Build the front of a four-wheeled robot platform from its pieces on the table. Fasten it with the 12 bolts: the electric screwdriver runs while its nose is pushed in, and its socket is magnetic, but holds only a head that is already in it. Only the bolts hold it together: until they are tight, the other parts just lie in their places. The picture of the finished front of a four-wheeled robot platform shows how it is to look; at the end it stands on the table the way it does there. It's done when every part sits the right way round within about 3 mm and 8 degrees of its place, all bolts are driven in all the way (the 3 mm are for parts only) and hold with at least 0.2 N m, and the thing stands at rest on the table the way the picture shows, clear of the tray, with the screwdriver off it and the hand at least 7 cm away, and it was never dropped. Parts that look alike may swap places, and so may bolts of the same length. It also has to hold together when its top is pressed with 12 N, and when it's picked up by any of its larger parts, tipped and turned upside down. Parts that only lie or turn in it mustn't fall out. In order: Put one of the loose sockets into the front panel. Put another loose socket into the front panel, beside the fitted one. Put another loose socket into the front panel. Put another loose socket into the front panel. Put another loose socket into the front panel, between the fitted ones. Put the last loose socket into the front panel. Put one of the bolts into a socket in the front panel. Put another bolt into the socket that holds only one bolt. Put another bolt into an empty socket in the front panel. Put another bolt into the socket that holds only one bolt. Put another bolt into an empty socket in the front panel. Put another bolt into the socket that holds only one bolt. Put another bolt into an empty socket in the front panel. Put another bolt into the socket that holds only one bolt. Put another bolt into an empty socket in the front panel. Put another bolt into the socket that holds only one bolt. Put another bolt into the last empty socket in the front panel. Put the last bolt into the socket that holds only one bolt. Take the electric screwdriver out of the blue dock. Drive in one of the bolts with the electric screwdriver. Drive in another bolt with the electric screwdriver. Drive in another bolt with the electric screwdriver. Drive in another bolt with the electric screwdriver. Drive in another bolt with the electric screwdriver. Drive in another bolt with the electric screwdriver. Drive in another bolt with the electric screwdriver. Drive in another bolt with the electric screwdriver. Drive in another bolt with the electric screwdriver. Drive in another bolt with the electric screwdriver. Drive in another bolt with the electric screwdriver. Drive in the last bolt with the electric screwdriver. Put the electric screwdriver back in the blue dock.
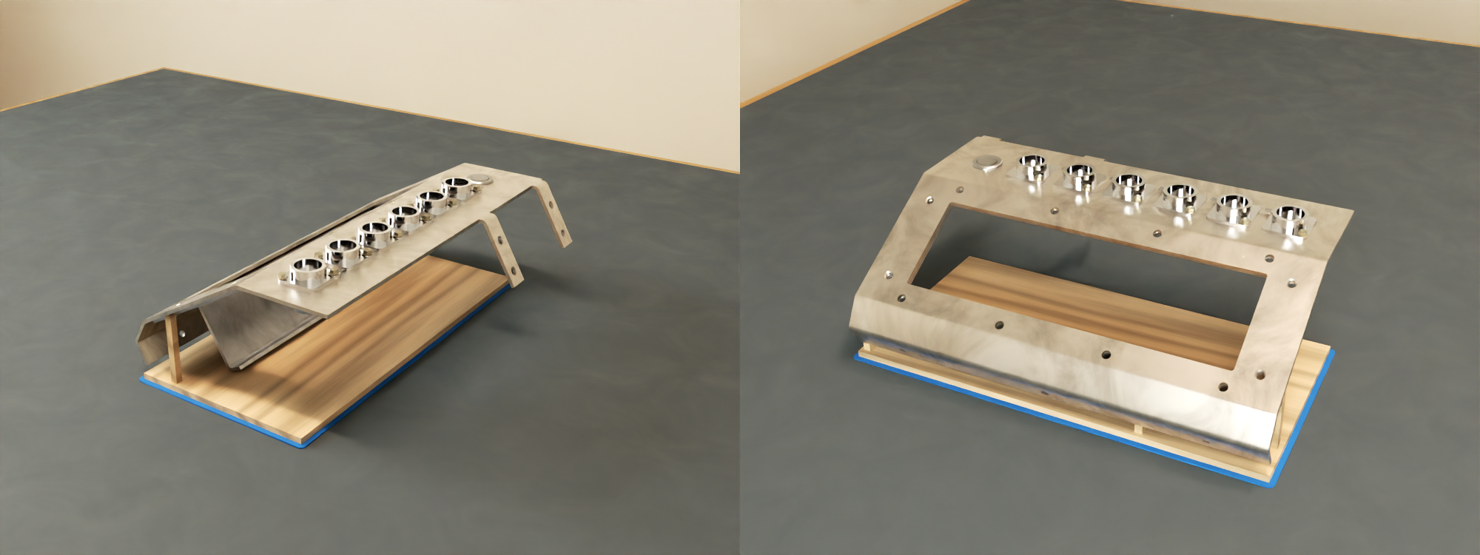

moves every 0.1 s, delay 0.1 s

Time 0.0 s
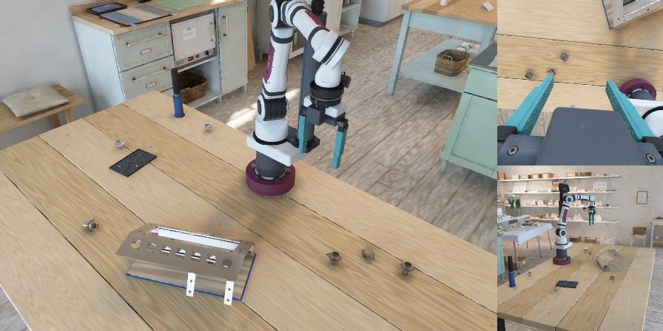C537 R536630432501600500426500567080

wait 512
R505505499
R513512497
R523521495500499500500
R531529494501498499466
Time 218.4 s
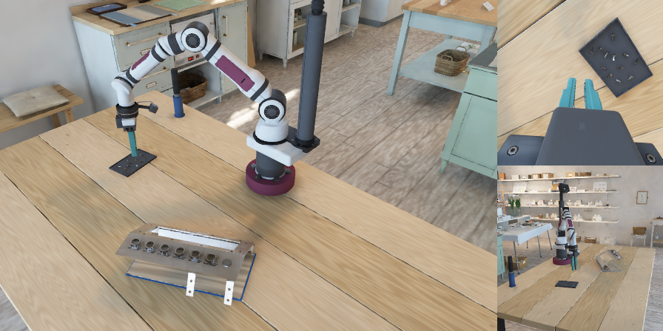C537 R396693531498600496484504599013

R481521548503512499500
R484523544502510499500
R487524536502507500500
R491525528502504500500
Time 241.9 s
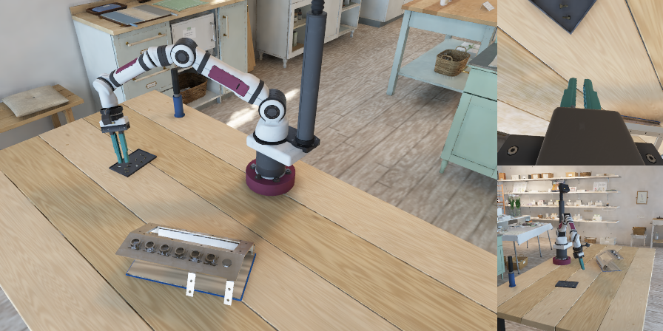C537 R391690517509597477600491502010

R483520552515510505500
R485523548513508505500
R488526539510506504500
R491527529507504503500
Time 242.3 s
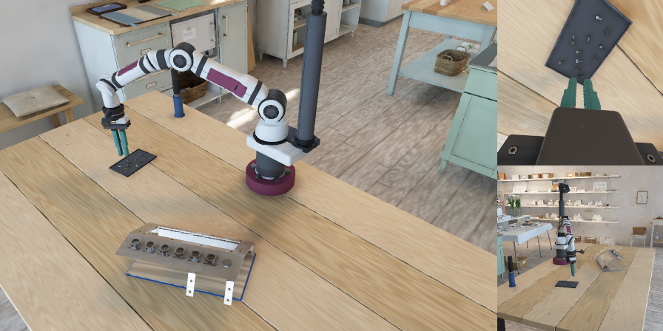C537 R385699537502600495599497488010

R494525518
R497521509
R499514503
hold
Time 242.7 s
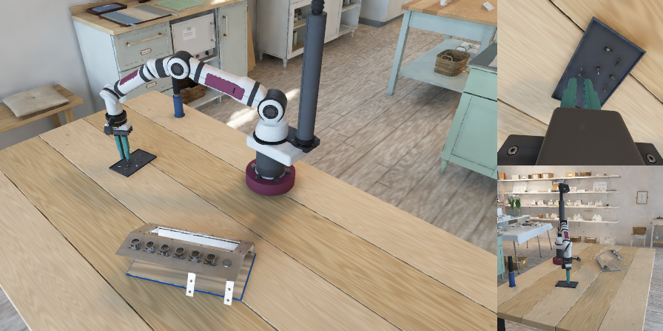C537 R383709543501600499599499485010

hold
hold
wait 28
R500501500
R500503500
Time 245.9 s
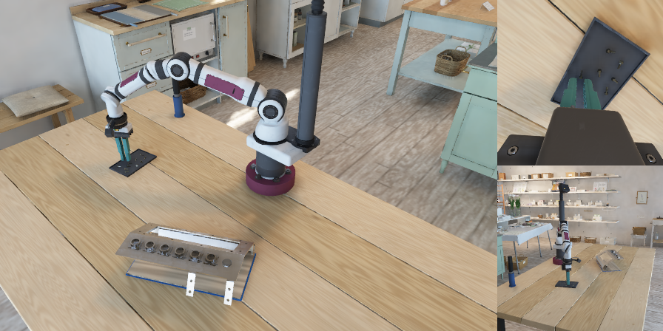C537 R383709543500600499599500485010

R500505499500499500500
R500505499
R500504500
R500503500
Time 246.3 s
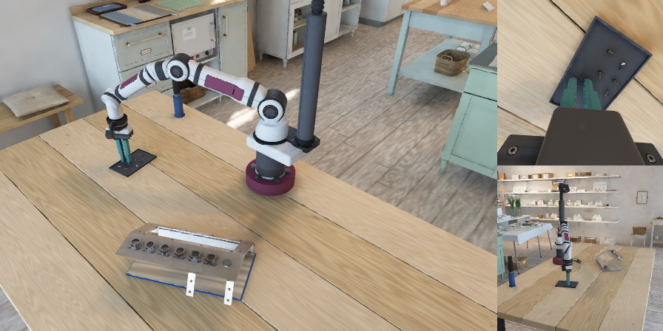C537 R383711543500600499599500486010

R500503500
R500503499
R500503500
R501504500
